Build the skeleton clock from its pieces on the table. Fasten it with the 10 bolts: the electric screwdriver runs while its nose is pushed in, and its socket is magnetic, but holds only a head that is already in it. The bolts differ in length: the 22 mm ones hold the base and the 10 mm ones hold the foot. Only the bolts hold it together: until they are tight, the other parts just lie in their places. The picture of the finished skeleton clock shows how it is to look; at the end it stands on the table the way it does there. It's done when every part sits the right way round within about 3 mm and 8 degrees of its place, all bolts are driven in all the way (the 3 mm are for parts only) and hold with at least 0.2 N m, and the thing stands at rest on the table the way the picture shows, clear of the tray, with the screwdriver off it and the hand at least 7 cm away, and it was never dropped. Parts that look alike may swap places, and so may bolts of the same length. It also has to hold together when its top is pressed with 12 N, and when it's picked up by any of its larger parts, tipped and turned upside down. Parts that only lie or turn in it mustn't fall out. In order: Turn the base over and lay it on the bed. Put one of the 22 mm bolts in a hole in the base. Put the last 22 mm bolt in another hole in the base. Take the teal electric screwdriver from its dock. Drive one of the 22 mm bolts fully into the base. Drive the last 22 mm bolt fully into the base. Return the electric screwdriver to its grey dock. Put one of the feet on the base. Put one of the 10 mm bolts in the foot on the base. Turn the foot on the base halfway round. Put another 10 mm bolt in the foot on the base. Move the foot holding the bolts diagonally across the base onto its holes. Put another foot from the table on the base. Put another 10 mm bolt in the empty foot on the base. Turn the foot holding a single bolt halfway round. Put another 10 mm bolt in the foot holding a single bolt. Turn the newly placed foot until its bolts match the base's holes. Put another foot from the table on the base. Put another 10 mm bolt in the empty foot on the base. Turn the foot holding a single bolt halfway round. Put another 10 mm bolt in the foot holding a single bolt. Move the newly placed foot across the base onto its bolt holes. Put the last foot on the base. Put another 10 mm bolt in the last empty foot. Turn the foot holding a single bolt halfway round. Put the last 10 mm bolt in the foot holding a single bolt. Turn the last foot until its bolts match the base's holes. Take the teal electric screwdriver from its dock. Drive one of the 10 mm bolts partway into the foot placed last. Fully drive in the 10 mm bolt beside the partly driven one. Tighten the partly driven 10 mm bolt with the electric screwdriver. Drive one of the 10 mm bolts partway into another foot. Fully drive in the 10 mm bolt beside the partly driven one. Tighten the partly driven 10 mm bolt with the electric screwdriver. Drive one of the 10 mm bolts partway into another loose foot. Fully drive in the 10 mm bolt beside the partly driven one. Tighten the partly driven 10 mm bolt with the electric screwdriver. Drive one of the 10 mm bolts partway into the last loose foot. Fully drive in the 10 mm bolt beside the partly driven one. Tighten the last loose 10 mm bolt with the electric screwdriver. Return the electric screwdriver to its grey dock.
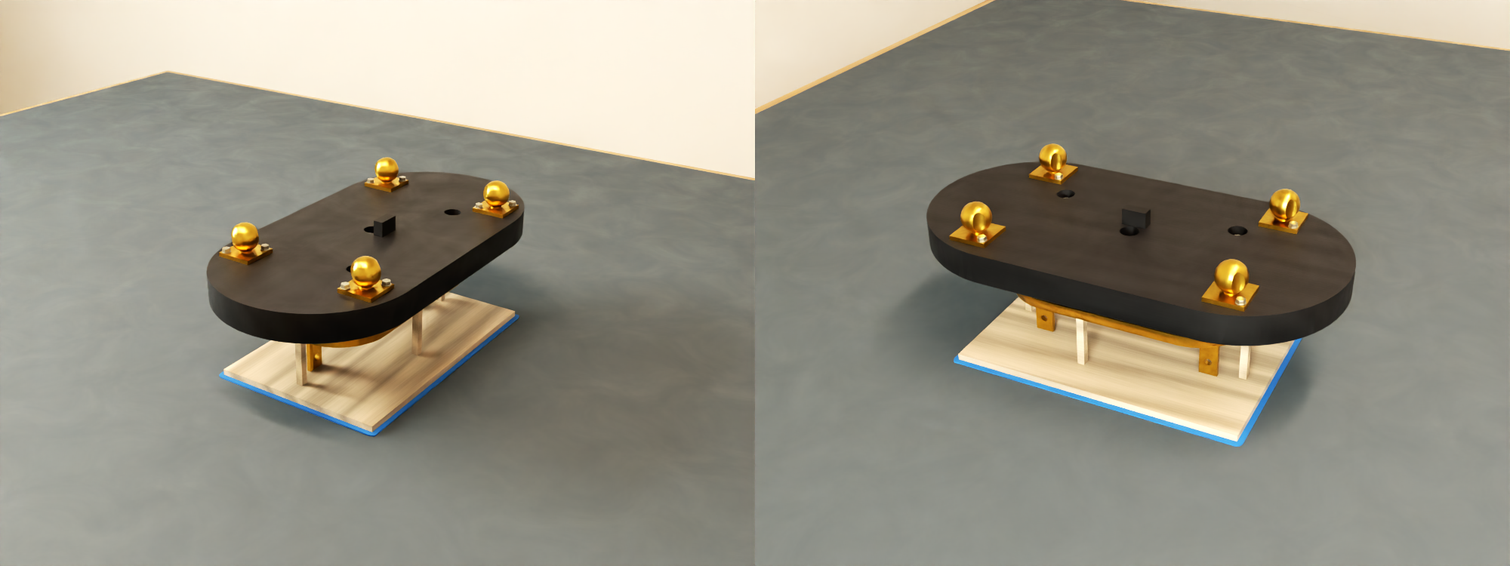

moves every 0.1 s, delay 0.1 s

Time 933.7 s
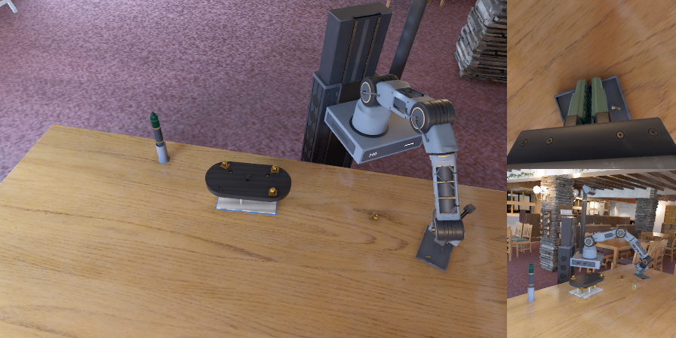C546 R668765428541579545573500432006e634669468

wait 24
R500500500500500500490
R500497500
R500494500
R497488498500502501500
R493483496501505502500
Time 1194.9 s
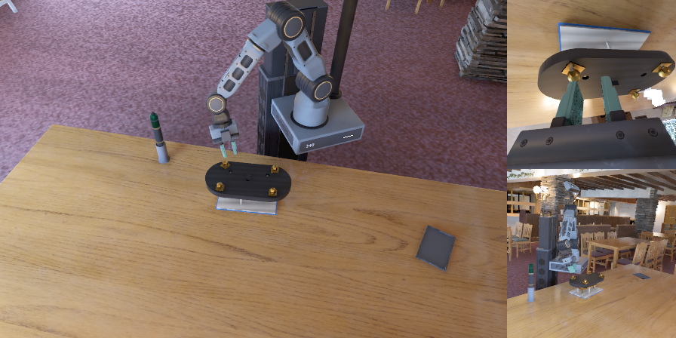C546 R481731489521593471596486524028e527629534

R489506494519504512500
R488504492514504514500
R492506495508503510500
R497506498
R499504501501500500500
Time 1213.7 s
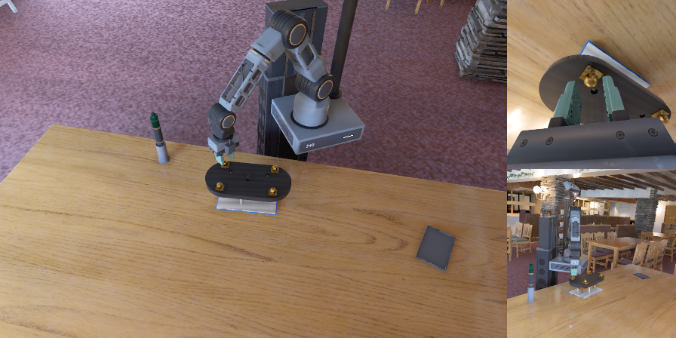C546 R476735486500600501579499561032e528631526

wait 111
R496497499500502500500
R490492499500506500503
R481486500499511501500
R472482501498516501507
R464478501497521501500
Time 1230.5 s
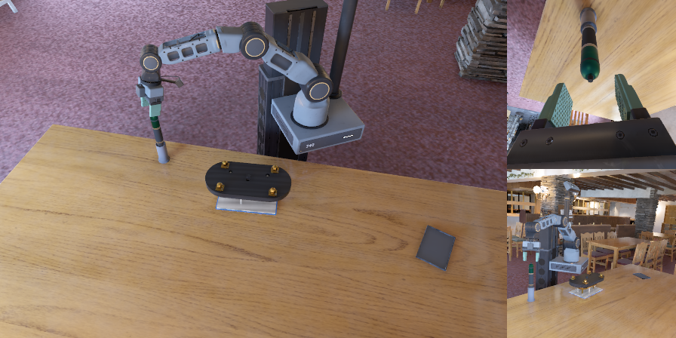C546 R409706518483598488557500418060e500648540

R501526500500500500496
R501526500
R500524500
R500518500500500500496
R501511500
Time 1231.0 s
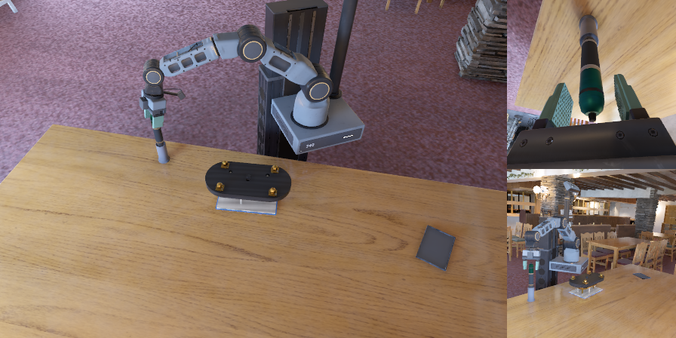C546 R409719518484598488557500418059e498651540

R501506500
hold
R500500500500500500496
hold
R500500500500500500496
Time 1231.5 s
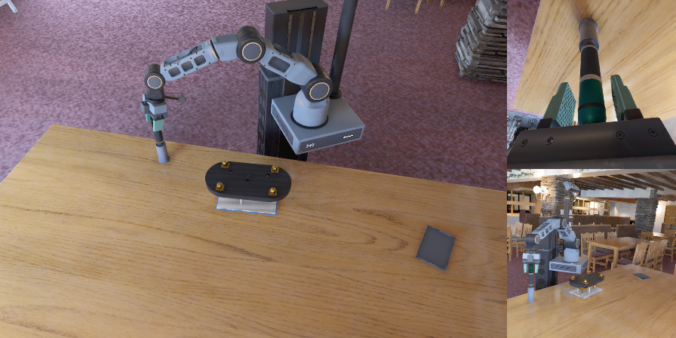C546 R409723518484598488557500418051e498652539

hold
R500500500500500500497
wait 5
R500500500500500500460
R500500500500500500460
R500500500500500500460
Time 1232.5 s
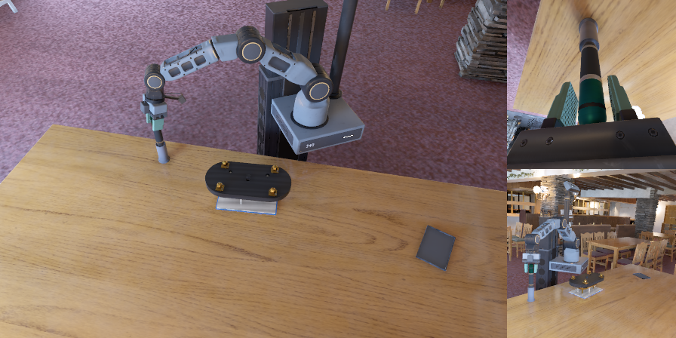C546 R409723518484598488557500418044e498652539

hold
R500500500500500500461
hold
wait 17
R500498500
R500495500
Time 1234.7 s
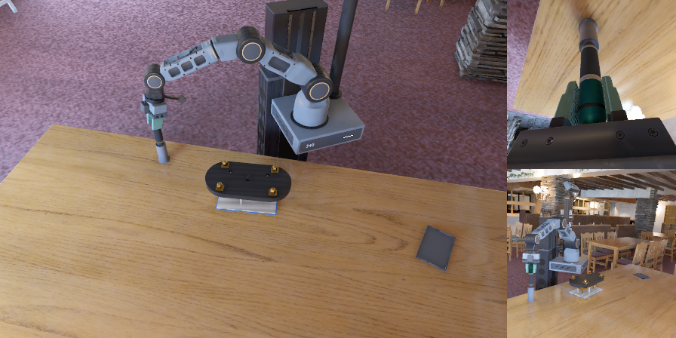C546 R409723518484598488557499418030e498652539

R500488500
R501479500
R501471500
R500465500500501501500
R500464500
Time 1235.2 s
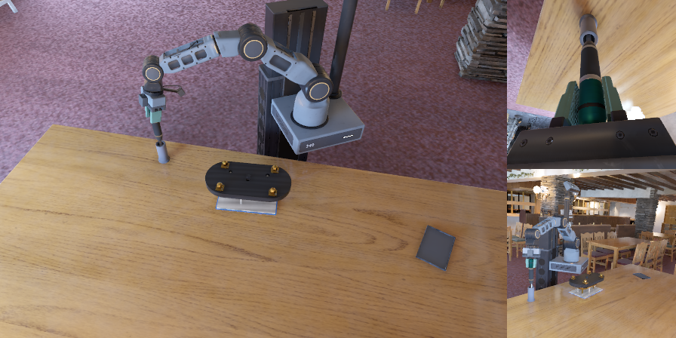C546 R410713518484598489557500418030e499650540

R500465500
R500469500
R500478500
R500487500
hold
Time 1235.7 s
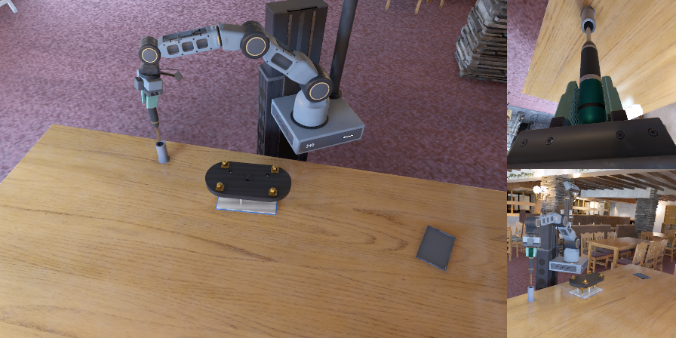C546 R409697518483598489556500417030e501647540

hold
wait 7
R501498500
hold
hold
hold
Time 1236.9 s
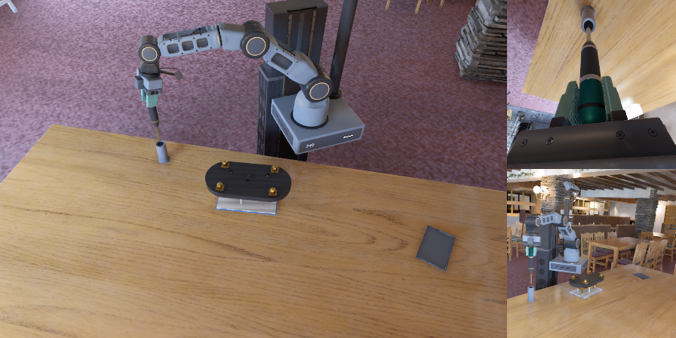C546 R410697518483598489556500417030e501647540

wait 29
R500497500
R500494500
R501488500
R501480500500499500500
R509478492500496500500
R522482479500490500500
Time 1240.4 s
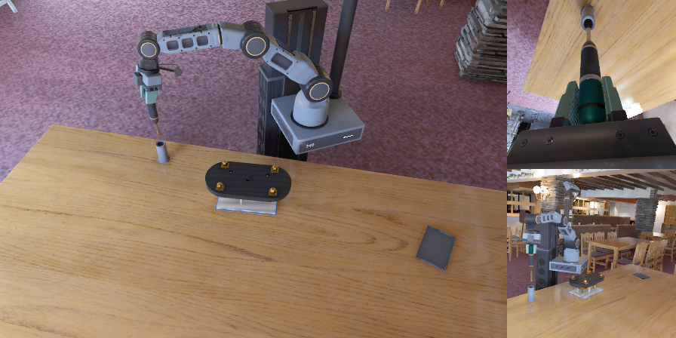C546 R410692518483598489557500418030e501647540

R534486470500485500500
R539489469500484500500
R543491470499483499500
R547493472499483499500
R549495476500483500500
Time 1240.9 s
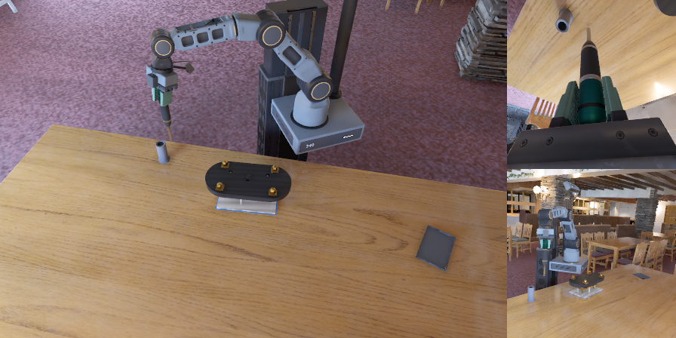C546 R427685503487598484576500435030e515635537

R550497479500484500500
R551499482500484499500
R553501486500483499500
R552502490500484500500
R552504492500484500500
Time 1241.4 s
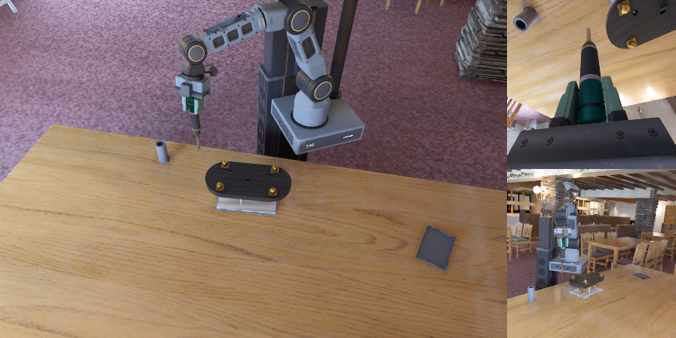C546 R455684492493598481593500462030e534624539

R543508494500487499500
R527514497500492499500
R512516500500496499500
R504512501
R500505500
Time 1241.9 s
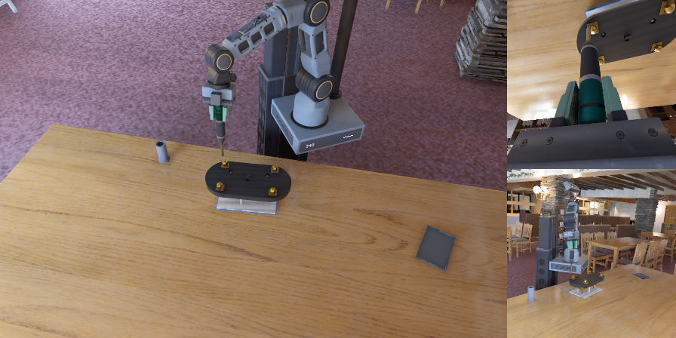C546 R474690489497598480598499481030e546621542

R499501500
hold
hold
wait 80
R500499500500497500500
R500499500500492500500
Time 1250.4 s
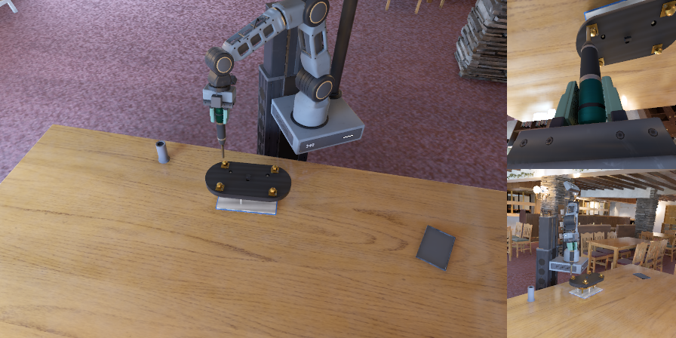C546 R474692489497598480598499481030e545621542

R499499500500492500500
R499499500500496501500
hold
R501499500
hold
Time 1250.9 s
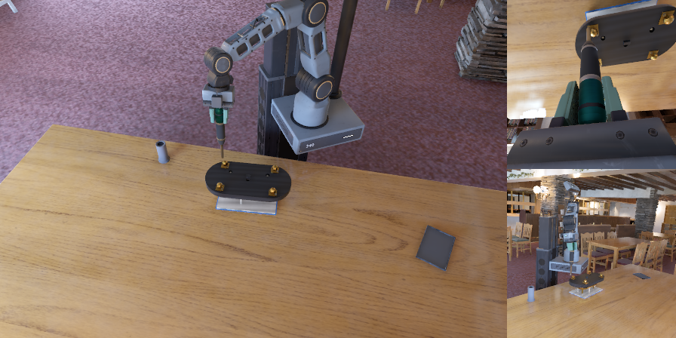C546 R474692489498598480600500491030e544621542

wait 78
R499501498
R499504496
R499508497
R500509499
R500506500
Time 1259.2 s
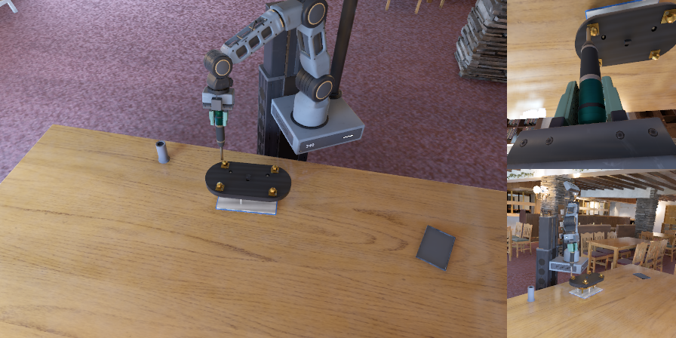C546 R473694488498598480600500491030e543621541

R501503500
R501501500
R500501500
R500501500
R501501500
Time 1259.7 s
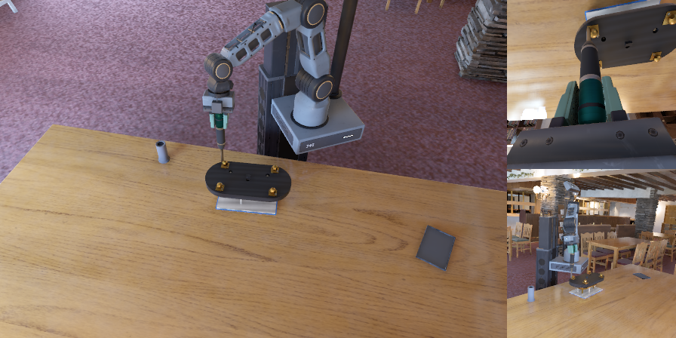C546 R473696488498598480600500491030e543621541

hold
hold
hold
hold
hold
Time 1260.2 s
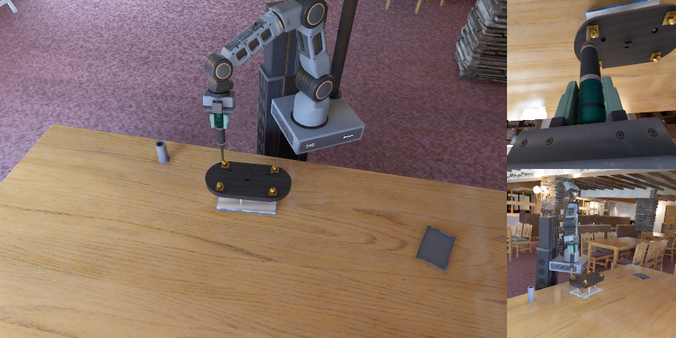C546 R474696488498598480600500491030e543621541

hold
hold
hold
hold
hold
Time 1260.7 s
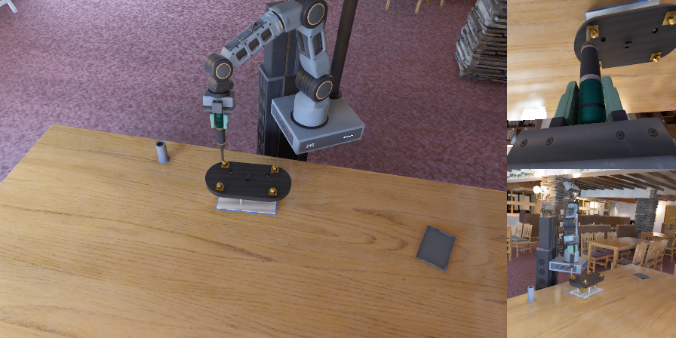C546 R474696488498598480600500491030e543621541

hold
hold
hold
hold
hold
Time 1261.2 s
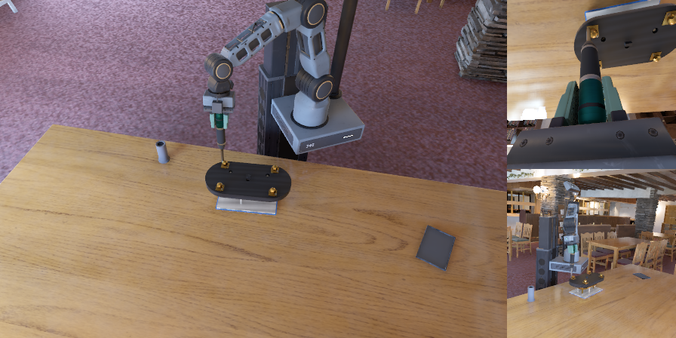C546 R474696488498598480600500491030e543621541

hold
hold
R500499500
R500496500
R500492500
